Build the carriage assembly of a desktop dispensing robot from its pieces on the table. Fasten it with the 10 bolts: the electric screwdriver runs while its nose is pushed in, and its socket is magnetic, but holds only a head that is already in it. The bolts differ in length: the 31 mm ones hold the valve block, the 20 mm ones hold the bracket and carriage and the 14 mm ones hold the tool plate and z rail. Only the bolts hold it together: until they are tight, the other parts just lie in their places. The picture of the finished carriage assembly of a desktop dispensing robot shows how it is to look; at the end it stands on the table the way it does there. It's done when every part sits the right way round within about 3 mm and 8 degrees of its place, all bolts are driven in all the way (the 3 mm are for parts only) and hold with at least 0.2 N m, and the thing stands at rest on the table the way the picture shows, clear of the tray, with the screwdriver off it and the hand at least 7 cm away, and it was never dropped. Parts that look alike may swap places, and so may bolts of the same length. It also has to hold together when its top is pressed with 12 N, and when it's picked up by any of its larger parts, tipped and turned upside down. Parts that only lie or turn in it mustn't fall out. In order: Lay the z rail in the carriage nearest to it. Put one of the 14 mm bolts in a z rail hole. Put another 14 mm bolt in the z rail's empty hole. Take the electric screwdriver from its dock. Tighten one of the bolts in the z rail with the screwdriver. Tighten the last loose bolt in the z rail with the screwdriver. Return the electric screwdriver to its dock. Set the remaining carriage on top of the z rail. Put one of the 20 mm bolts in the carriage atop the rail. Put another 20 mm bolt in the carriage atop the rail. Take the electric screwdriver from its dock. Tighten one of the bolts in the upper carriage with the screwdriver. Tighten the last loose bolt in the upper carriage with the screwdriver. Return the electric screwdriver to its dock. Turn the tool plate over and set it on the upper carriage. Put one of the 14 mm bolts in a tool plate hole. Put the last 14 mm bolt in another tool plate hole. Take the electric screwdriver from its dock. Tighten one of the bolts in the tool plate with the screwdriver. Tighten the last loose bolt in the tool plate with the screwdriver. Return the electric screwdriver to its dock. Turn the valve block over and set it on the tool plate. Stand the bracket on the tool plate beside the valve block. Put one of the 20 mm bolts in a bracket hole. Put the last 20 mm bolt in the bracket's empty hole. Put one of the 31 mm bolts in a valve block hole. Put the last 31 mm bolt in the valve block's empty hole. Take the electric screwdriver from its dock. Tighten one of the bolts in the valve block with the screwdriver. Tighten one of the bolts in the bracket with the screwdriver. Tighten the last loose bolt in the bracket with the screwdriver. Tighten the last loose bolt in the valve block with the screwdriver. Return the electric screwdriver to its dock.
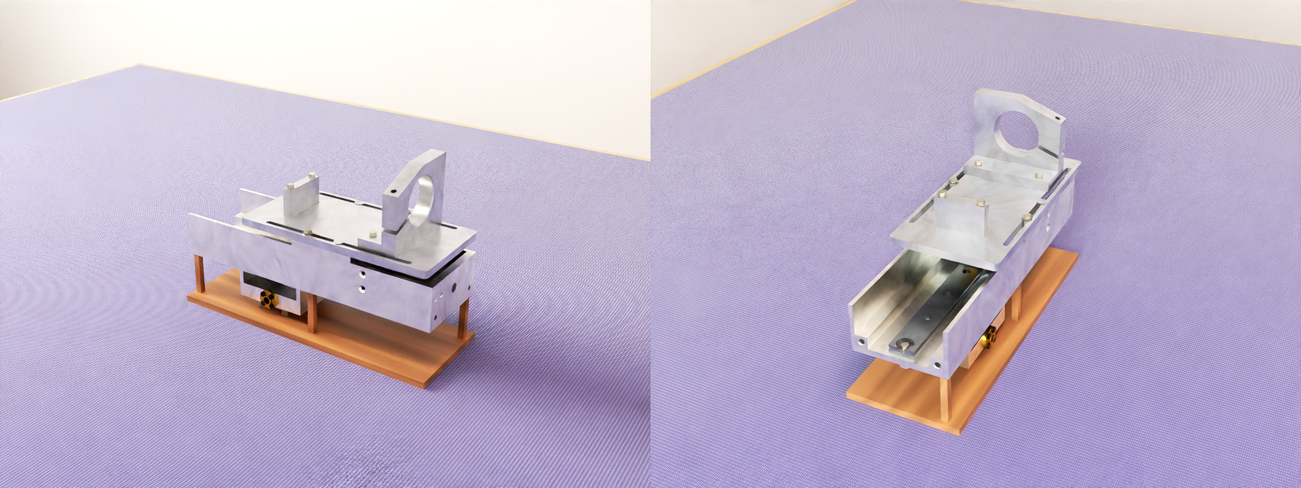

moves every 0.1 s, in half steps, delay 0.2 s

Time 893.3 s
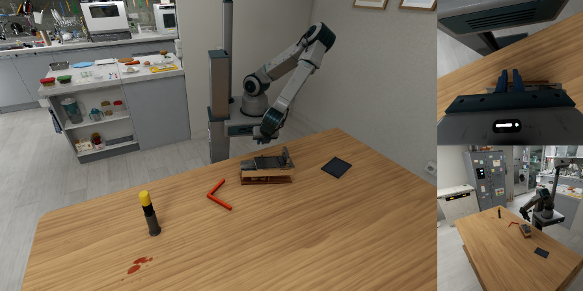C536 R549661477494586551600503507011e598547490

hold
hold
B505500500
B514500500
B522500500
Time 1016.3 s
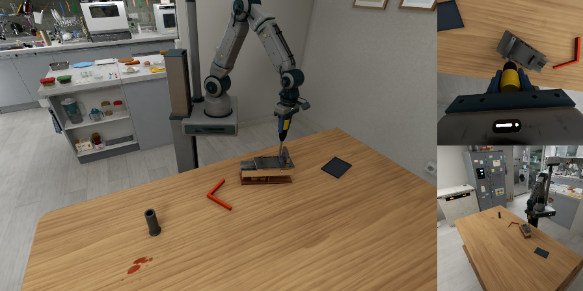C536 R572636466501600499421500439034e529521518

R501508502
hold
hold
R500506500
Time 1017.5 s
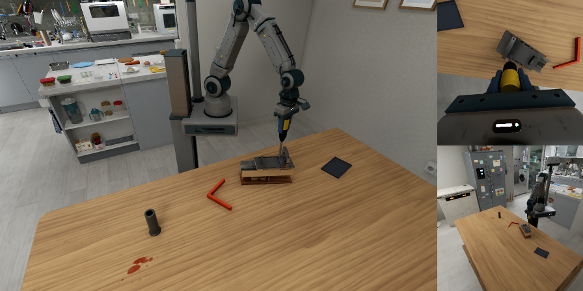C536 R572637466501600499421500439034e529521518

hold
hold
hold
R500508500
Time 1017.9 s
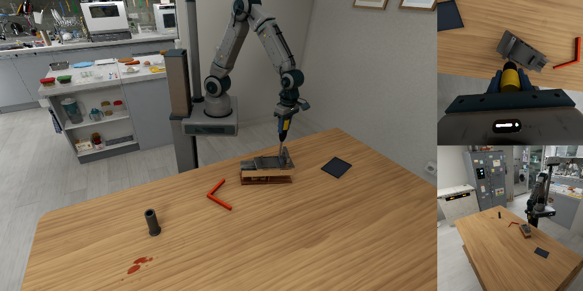C536 R572637466501600499421500439034e529521518

hold
hold
hold
hold
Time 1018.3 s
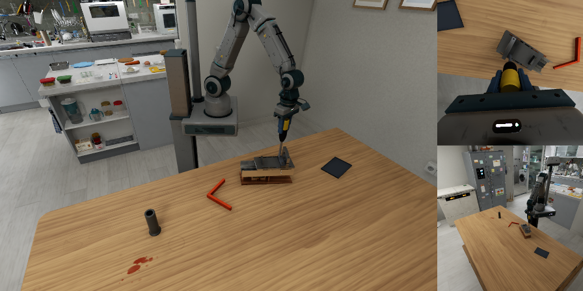C536 R572637466501600499421500439034e529521518

hold
hold
hold
hold
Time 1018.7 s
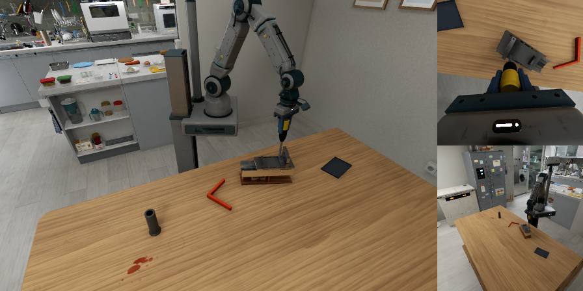C536 R572637466501600499421500439034e529521518

hold
hold
hold
hold
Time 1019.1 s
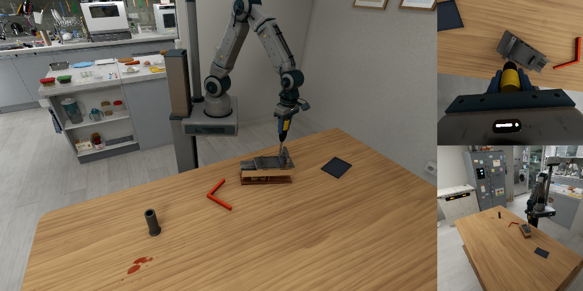C536 R572637466501600499421500439034e529521518

R500508500
hold
hold
hold
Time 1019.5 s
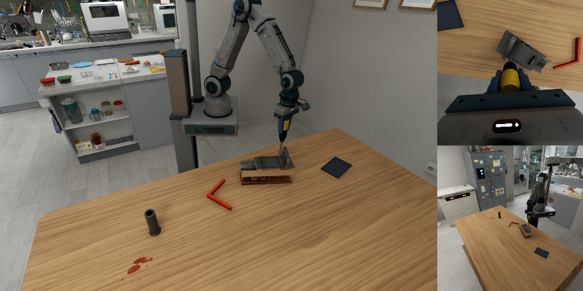C536 R572637466501600499421500439034e530521518

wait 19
R500502500
R500490500
R502474499
R503458497
R502444483
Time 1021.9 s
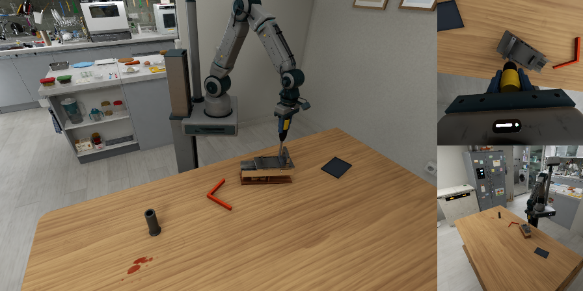C536 R572636466501600499421500439034e529521518

R502444460
R501458444
R502478439
R502498454
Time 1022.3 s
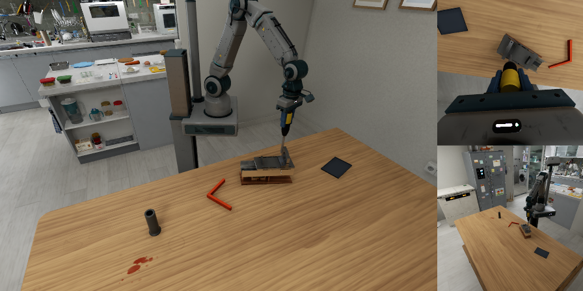C536 R572626461501600499421500439034e526520519

R504512476
R502516493
hold
hold
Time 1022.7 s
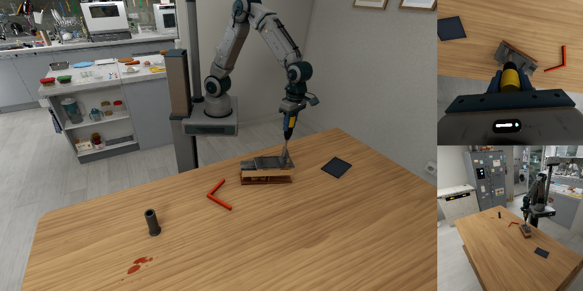C536 R573626453501600500421500439034e529522515

hold
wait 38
R500500500
R498512501
R498524501
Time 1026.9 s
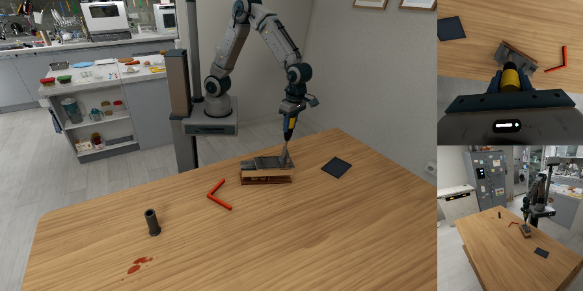C536 R573627453501600499421500439034e530522515

R498530501
R499526498
R498520501
R500512500
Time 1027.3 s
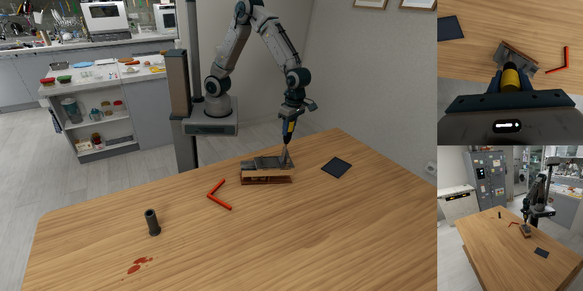C536 R573632453501600499421500439034e531523513

R500508500
R500508500
hold
hold
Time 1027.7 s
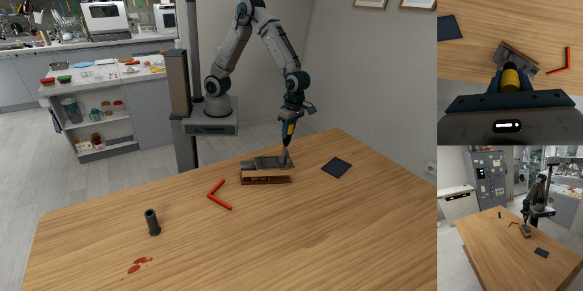C536 R573634453501600499421500439034e533524512

hold
R501506502
hold
R500506500
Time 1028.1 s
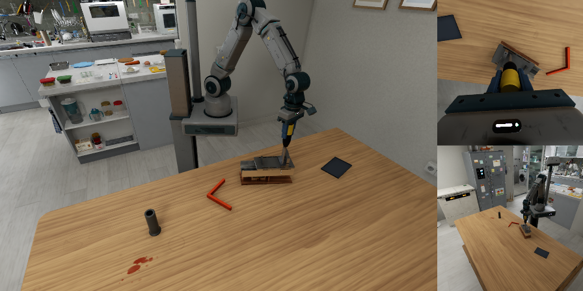C536 R573635453500600499421500439034e533524512

R500506500
hold
R501506502
R501508502
hold
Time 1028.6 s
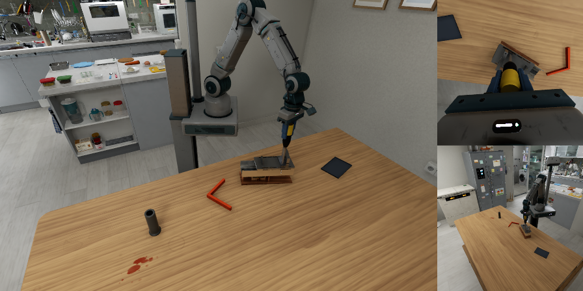C536 R573635453500600499421500439034e533524512

hold
hold
hold
hold
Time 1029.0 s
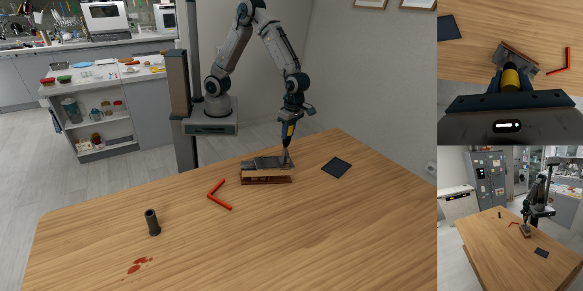C536 R573635453500600499421500439034e533524512

R500508500
hold
hold
hold
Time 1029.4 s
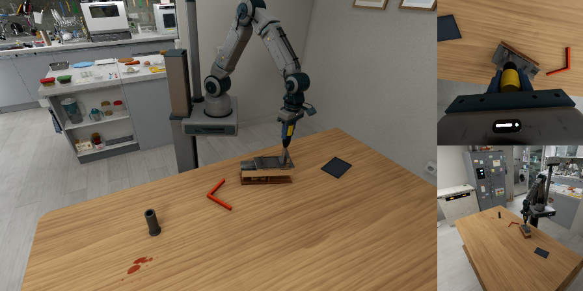C536 R573636453500600499421500439034e533524512

R501508502
hold
hold
hold
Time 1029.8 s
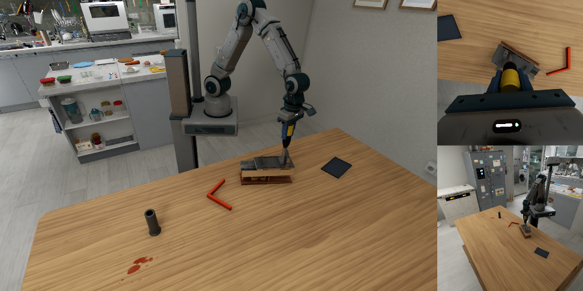C536 R573636453500600499421500439034e533524511

hold
hold
R501508502
hold
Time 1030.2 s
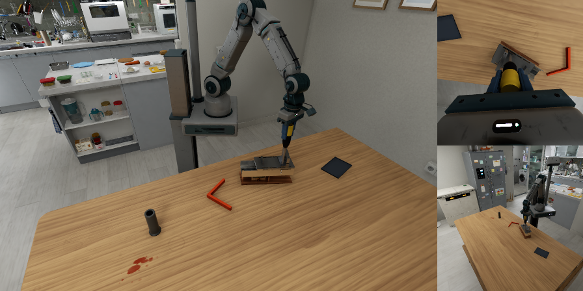C536 R573636453500600499421500439034e534524511

hold
R500508500
hold
hold
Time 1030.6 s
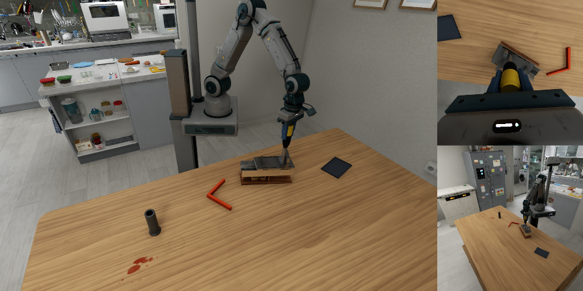C536 R573636453500600499421500439034e534524511

hold
hold
R501508502
hold
